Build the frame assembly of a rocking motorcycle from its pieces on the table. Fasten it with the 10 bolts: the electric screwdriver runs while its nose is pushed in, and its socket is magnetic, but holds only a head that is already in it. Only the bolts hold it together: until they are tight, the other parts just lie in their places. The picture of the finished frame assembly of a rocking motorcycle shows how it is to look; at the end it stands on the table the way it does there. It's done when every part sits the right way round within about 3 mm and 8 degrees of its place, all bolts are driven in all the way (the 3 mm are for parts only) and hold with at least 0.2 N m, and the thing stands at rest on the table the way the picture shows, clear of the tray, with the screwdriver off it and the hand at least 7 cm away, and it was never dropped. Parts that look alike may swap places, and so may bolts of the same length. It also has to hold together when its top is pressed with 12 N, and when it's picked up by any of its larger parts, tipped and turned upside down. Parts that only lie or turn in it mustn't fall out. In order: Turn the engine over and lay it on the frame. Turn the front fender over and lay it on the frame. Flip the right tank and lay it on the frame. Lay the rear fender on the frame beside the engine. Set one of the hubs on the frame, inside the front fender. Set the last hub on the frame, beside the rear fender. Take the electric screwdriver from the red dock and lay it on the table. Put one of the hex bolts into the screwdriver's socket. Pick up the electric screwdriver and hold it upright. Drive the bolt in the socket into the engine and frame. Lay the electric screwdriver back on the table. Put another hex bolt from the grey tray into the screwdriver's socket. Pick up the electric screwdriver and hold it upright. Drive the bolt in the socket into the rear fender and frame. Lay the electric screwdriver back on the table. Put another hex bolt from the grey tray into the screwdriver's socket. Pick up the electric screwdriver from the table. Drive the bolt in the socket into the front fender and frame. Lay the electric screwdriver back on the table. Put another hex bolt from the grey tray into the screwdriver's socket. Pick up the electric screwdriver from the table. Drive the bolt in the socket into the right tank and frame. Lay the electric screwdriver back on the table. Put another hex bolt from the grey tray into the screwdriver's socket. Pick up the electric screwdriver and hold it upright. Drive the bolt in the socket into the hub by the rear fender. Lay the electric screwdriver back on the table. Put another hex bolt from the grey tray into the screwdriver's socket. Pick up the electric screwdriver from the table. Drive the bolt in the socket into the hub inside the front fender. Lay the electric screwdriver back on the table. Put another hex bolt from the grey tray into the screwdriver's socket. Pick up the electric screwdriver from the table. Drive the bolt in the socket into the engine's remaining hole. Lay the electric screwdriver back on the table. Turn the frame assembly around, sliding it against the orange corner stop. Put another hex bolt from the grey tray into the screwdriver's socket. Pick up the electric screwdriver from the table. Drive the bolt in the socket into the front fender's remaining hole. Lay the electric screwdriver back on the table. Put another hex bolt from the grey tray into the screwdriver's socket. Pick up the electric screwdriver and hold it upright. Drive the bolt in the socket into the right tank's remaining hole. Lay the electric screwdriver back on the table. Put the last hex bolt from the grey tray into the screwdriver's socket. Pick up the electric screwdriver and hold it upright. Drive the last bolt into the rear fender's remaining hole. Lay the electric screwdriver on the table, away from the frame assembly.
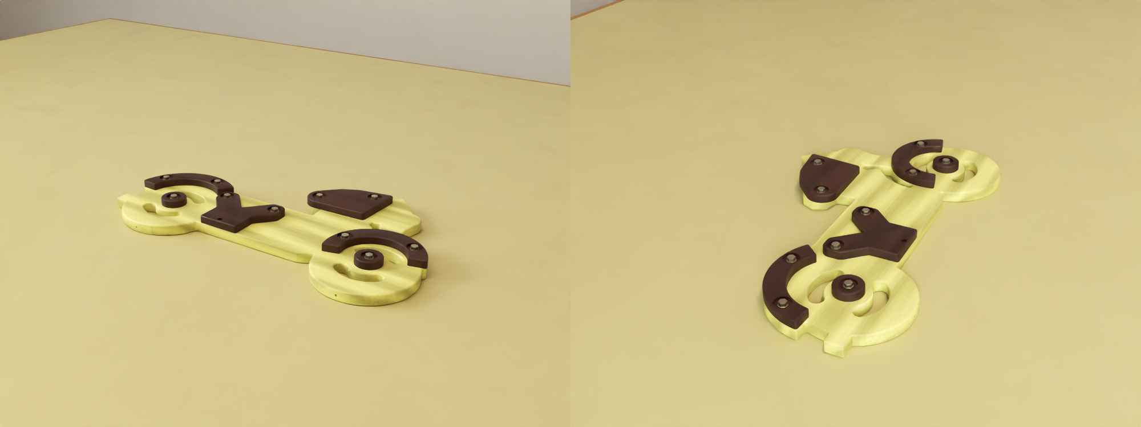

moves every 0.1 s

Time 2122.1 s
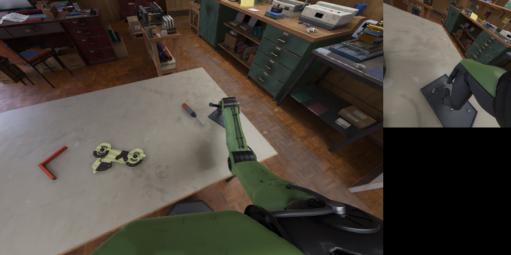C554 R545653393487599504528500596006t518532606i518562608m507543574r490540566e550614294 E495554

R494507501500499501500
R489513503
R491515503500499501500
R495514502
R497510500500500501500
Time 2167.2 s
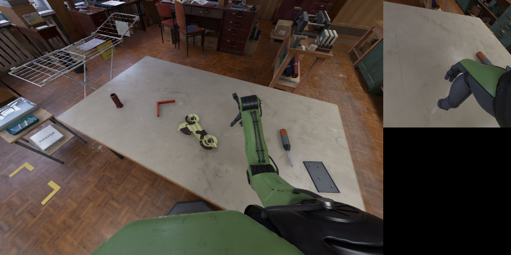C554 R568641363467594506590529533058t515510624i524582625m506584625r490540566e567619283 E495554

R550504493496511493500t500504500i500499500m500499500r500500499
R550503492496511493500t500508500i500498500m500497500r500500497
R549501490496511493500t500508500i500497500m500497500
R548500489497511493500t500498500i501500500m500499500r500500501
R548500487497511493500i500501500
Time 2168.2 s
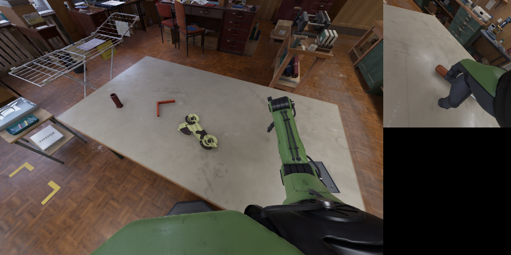C554 R618642352493600502599507492054t515513624i524581626m506582625r490540566e592608280 E495554

R543494483498510493500
R536495485499508494500
R527499488499506496500
R516502492500504497500
R507502496
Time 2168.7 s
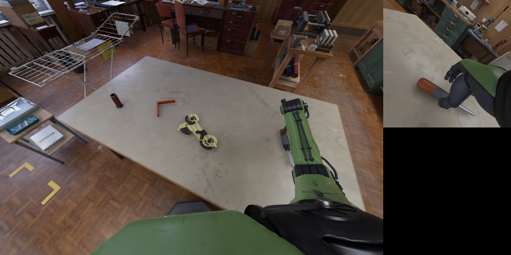C554 R636641346502600501598498478054t515512624i524581626m506582625r490540566e598603278 E495554

R502500498
hold
hold
hold
hold
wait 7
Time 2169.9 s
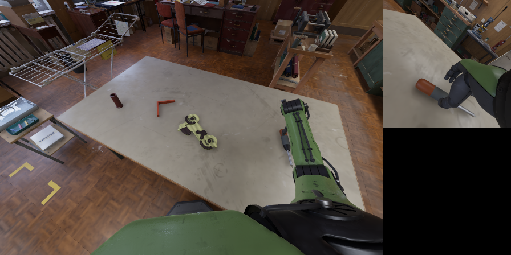C554 R636641345503600501598497478054t515512624i524581626m506582625r490540566e599603277 E495554

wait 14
R500503500
R500511500500500501500
R499519500
R499523500501499502500
R499523500
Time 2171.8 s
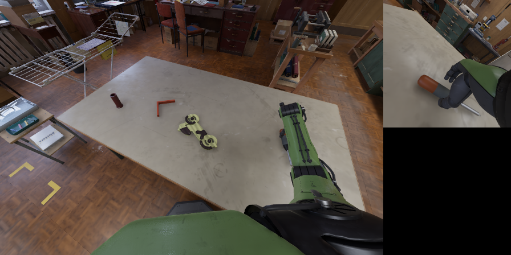C554 R636648345501600501598499479054t515512624i524581626m506582625r490540566e597605277 E495554

R500519500501500501500
R500513500
hold
R499501500500500500500
hold
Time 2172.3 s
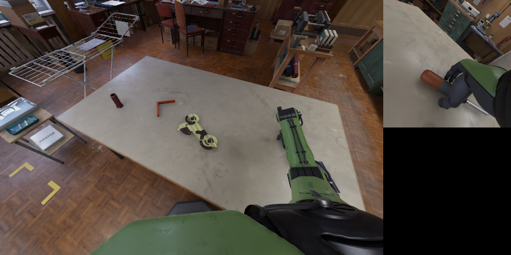C554 R636654345500600502598501479054t515512624i524581626m506582625r490540566e596606276 E495554

R500500500
R500500500
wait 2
Rt500506500i500495500m500495500
hold
Ri500495500m500495500
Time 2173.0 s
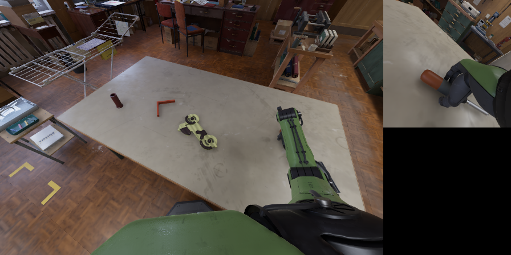C554 R636654345500600502598501479045t515517624i524577626m506577625r490540566e596606276 E495554

Rt500504500i500495500m500495500
Rt500504500i500495500m500495500
Ri500494500m500495500
Rt500504500i500499500m500495500
Rt500504500m500499500
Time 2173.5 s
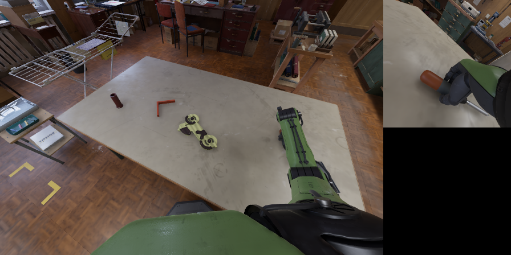C554 R636654345500600502598500479034t515522624i524571626m506571625r490540566e596606277 E495554

Rt500504500m500501500
Ri500497499m500497499
Rt501513497i499491498m500490497r500500498
Rt502524493i499486497m499485495r500500497
Rt503528490i499486497m499485495
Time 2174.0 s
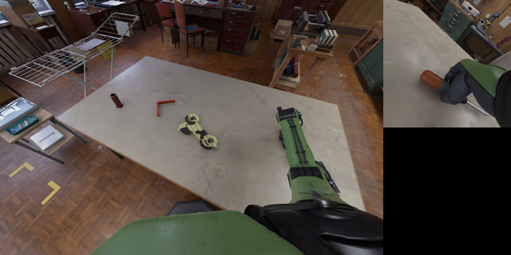C554 R636654345500600502598501479029t515525624i524569625m506569625r490540564e596606276 E495554

Rt503529490i499485497m499485495r500500497
Ri498485496r500500497
Rm499484494
Rr500501497
hold
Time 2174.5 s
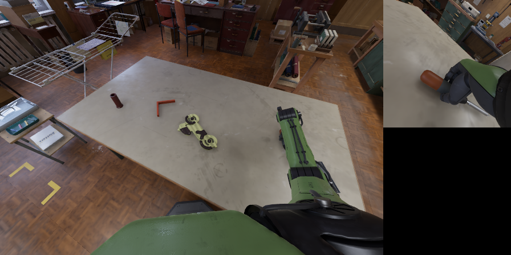C554 R636654345500600502598501479029t515525624i524569625m506569625r490540560e596606276 E495554

Rr500501497
hold
Rr500501498
hold
Rr500501499
Rr500501499
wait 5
Rt502528490
hold
hold
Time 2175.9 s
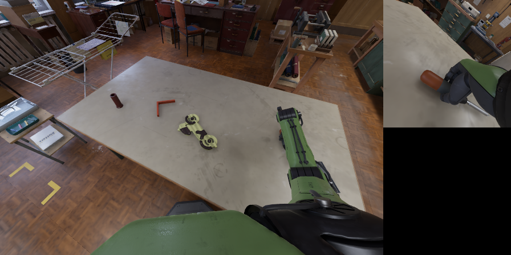C554 R636654345500600502598501479029t515525624i523569625m506569625r490543556e596606276 E495554

hold
hold
hold
hold
hold
hold
hold
hold
Rm500485494
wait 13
R500495500
R502485502500500499500
R507473506503501497500
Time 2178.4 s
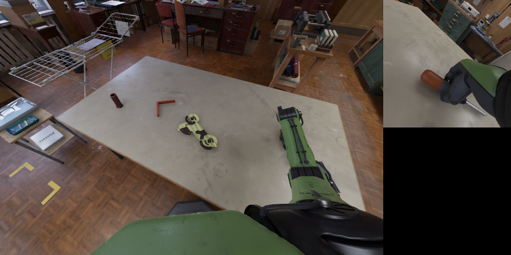C554 R636652345500600502598500479029t515525624i523569625m506569625r490543556e596606276 E495554

R514465511508501494500
R520464515512501493500
R521468519515500493500
R518472521516499493500
R514475521517497493500
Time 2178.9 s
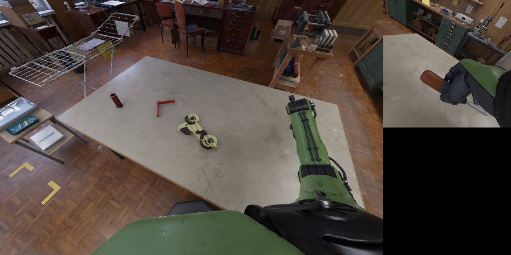C554 R645636355512597523597494478029t515525624i523569625m506569625r490543556e602600276 E495554

R511476521517495493500
R508478519517494494500t503529490
R505479519517494494500
R501481518516492495500
R497482516516491495500
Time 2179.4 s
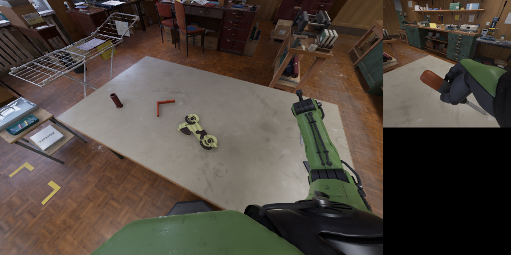C554 R649625366517584552598489486029t514525624i523568625m506569625r490543556e606598272 E495554

R494483514515490496500
R492485512514489496500
R489487512513487497500t504529490
R488488510513487498500
R486490508512486499500
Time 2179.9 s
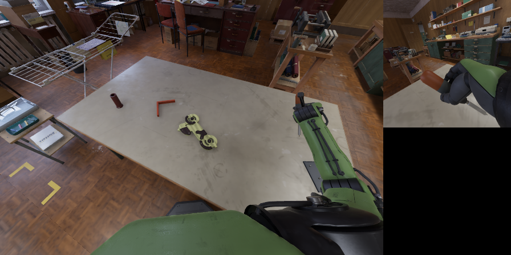C554 R645617373508566574599484503029t514525624i523568625m506569625r490543556e611596264 E495554

R486491506511485499500
R485492505511484500500
R486493503510484501500
R486494502510485503500
R487494501509485504500
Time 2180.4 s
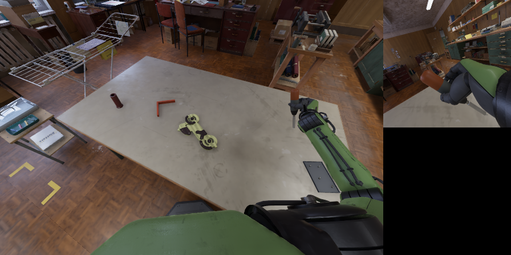C554 R637613376486551585595483526028t514525624i523568625m506569625r490543556e617591256 E495554

R489493499509485505500
R491494498508485507500
R492494497508485509500
R493494497508486510500
R493494496508487511500
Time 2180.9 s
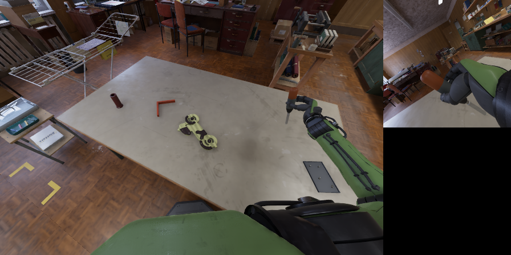C554 R632610375457533584587489549028t514525624i523568625m506569625r490543556e620586253 E495554

R493495496508488511500
R493496494507489512500t505529490
R491497493507489513500
R489499491507489514500
R488505490506490514500
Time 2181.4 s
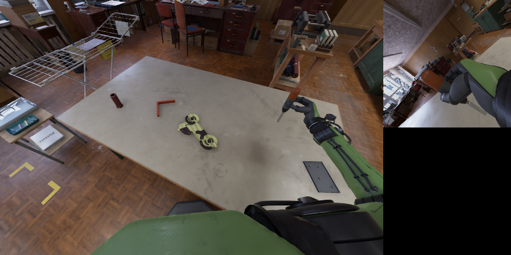C554 R627608372435510575576501565028t515525624i523568625m506569625r490543556e619588253 E495554

R489514489504493513500
R490520490503496512500
R493521492502498509500
R496516495501500505500
R498508498
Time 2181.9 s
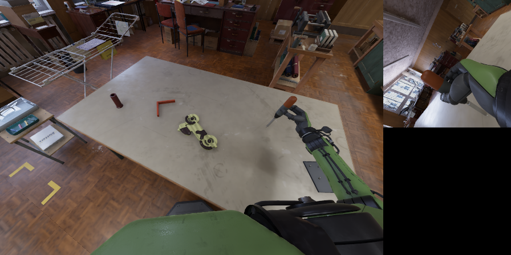C554 R623617367430494571570511571028t515525624i523568625m506569625r490543556e614596252 E495554

hold
hold
hold
hold
hold
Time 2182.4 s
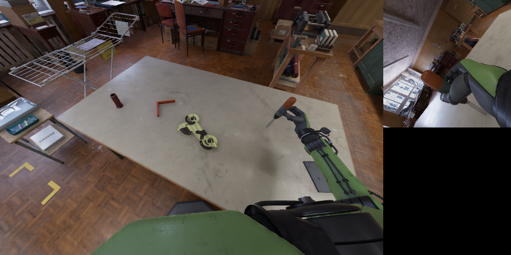C554 R623618367430494571570511570028t515525624i523568625m506569625r490543556e614597252 E495554

hold
hold
hold
hold
hold
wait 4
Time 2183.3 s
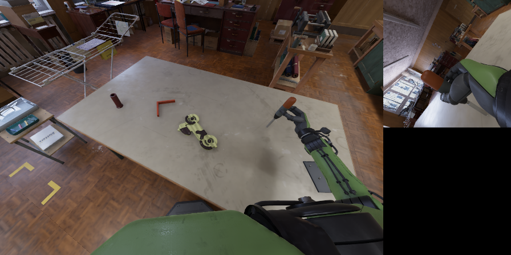C554 R623618367430494571570511570028t515525624i523568625m506569625r490543556e614597252 E495554

hold
hold
hold
hold
hold
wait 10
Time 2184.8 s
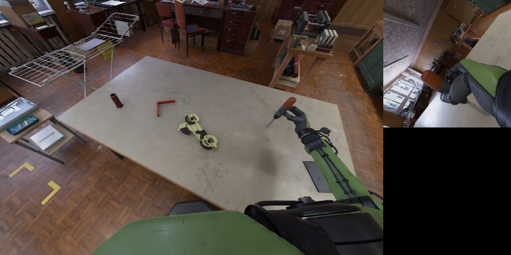C554 R623618367430494571570511570028t515525624i523568625m506569625r490543556e614597252 E495554

hold
R500500499
R500502498501500500500
R501503498502500501500
R501503498
R501502498501500500500m500486495
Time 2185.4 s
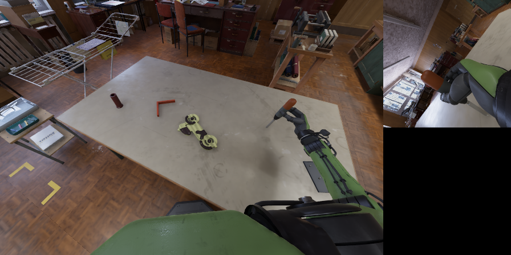C554 R624619366430493571570511571028t515525624i523568625m506569625r490543556e613598253 E495554

R500500499501500500500
R500500500t503518495i499491498m500491497
Rt500503500i500498500m499498500
Rt500499500i500501500m499501500
Rt500498500i500502500m500503500
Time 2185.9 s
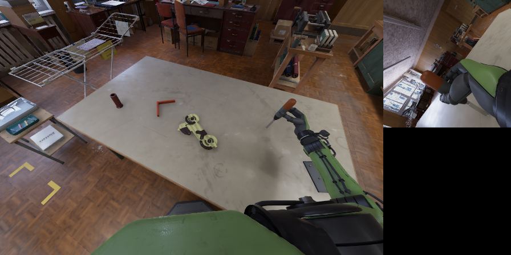C554 R624619366430492571570510571032t515523625i523570626m506570625r490543556e612599253 E495554

Rt500498500i500503500m500503500
hold
Rt500499500
Rm500499500
R499500500499500499500i500499500r500499502
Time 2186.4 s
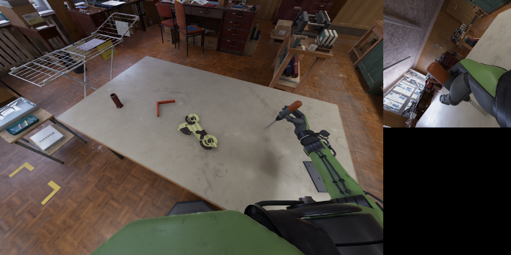C554 R624619366430492571570510571036t515522625i524572626m506572625r490543556e612599253 E495554

R498500501498501498500t500499500
R498499501497501496500r500499503
R498499501496502496500r500499503
R498500501496502496500r500499503
R498500501496502496500
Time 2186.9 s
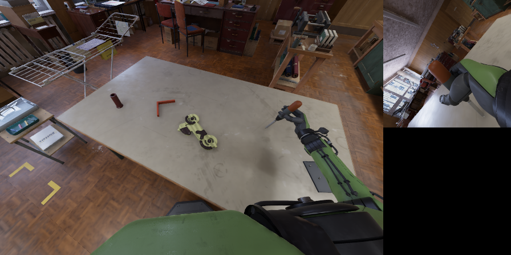C554 R623620367432501573573510568036t515521625i524572626m506571625r490541560e614596252 E495554

R498499502496502495500
R498499502496502495500
R498500501496502496500
R498500501496502496500r500500499
R498500501496502496500
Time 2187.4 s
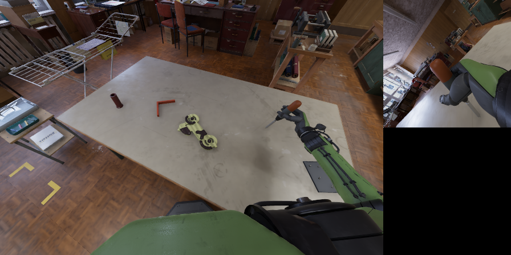C554 R622620368435512575576508564036t515521625i524571626m506571625r490541560e617593250 E495554

R498500502497503496500r500501499
R498500502497503496500r500501499
R498500502496503496500
R498499501496503496500
R498499501496503497500r500500499
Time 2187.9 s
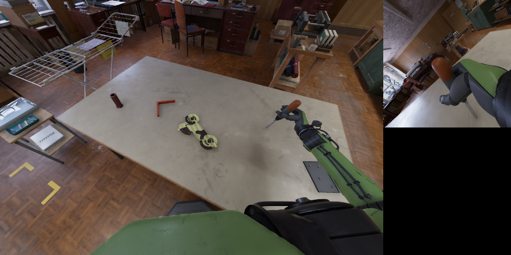C554 R622620369440521578580507560036t515521625i524571626m506571625r490542559e618591249 E495554

R498500501497504497500
R499500502497504497500
R499500502497504497500
R498500502497504497500
R498500501497504498500r500499500
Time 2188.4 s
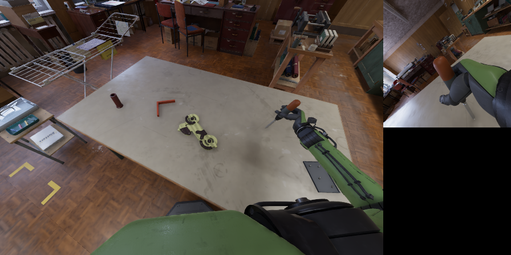C554 R622621370448528580585506553036t515521625i524571626m506571625r490542558e619590248 E495554

R499500501497504498500
R499500501497504498500
R498500501497504498500
R499500501497505498500
R499500501498505499500
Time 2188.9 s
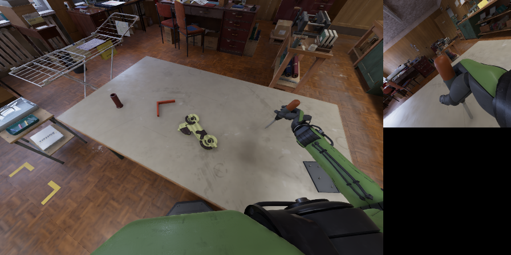C554 R621621370455534583589505546036t515521625i524571626m506571625r490541559e618590248 E495554

R499500502498505500500r501500501
R499500502498506500500
R499500502498506499500
R498500501498505499500
R498500501498505500500r499501500
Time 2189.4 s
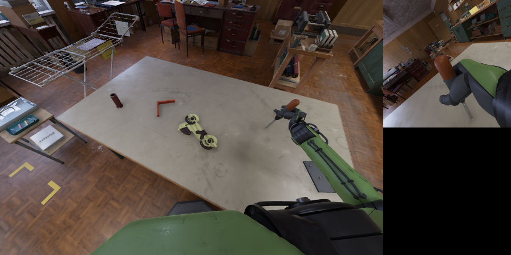C554 R621621371464537585593506537036t515521625i524571626m506571625r491541559e617593249 E495554

R499500501498506501500
R500500502498506501500
R500500502498506501500
R499500502498506501500
R499499502498505501500r500500499
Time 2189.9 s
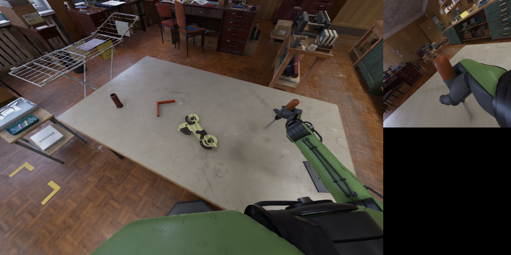C554 R621621372473539588596508526036t515521625i524571626m506571625r490542559e615596251 E495554

R499500501498504500500
R500500501499503500500r500499499
hold
R500499500
Rt500504500i500497500m500497500r500498508
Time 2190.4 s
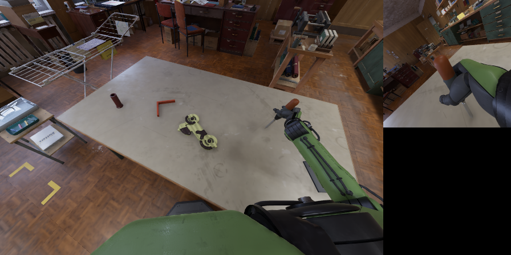C554 R621621372476541588597509523035t515521625i524571626m506571625r490541559e613598252 E495554

Rt500506500i500499500m500495500r500499508
Rm500495500
Rt500505500m500495500
Rt500505500m500495500
Rt500505500m500500499
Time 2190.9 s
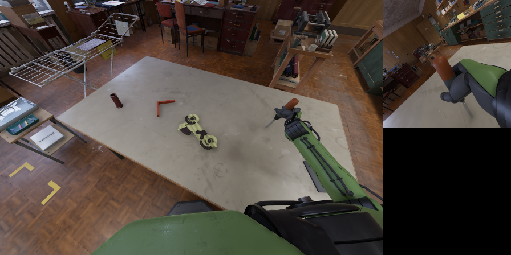C554 R621621372476541588597509523024t515529625i524571626m506565626r490540566e614597252 E495554

Rt500505500
Rt500505500
Rt500505500
Rt500505500
Rt500505500
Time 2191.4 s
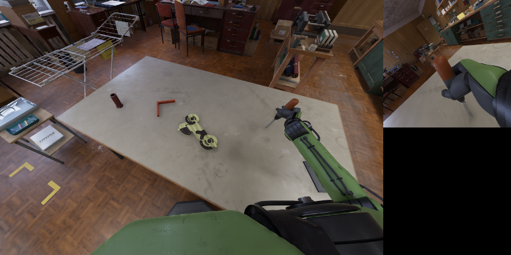C554 R621621372476541588597509523017t515537625i524571626m506567625r490540566e614597252 E495554

Rt500505500
Rt500505500
Rt500501499i500498499
Rt501510496i499493499m500495499r500500499
Rt502520490i499488497m500489496r500500497
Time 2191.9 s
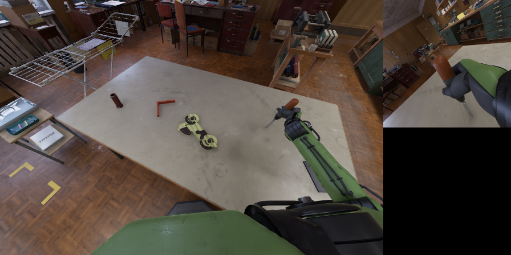C554 R621621372476541588597509523010t515542624i523568625m506565625r490540565e613597252 E495554

Rt503526487i499486496m500486494
R499497500r500500497
R499493500500502500500r500500497
R500489500500503500500t502522489i499492499r500500497
R500487499500503500500m499490496r500500497
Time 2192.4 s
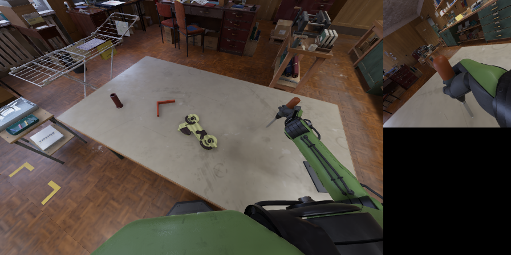C554 R622619372478540589598509520004t516545622i523565624m507562624r490542561e614597252 E495554

R499491499r500501497
R499496499i499490498
Ri499490497r500501497
Rt503521490
hold
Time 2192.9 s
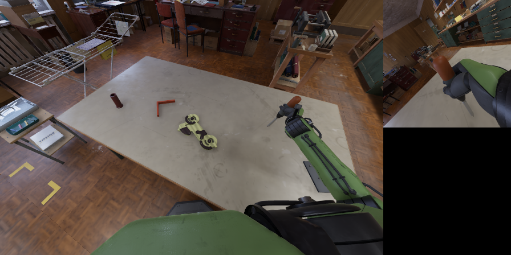C554 R622617372479540589598509519003t515545622i524564624m507562624r490543558e614596252 E495554

Rm499490495r500500498
hold
hold
hold
hold
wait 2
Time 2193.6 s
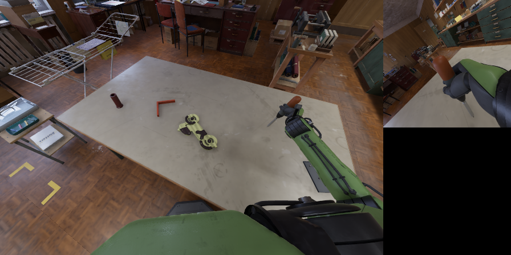C554 R622617372479540589598509519004t515545622i524564623m506562624r490544557e614596252 E495554

hold
Rm499490495
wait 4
Ri499492499
hold
Rt503521490i499492498
Ri499490497
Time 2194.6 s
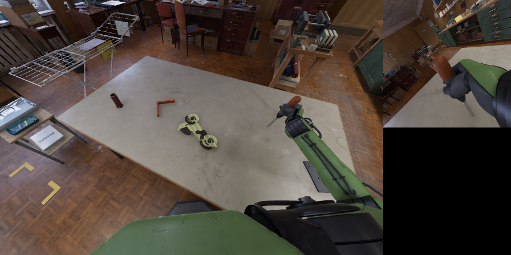C554 R622617372479540589598509519004t515545622i524565624m506562624r490544557e614596252 E495554

hold
Ri499492498
Rm499489495
hold
hold
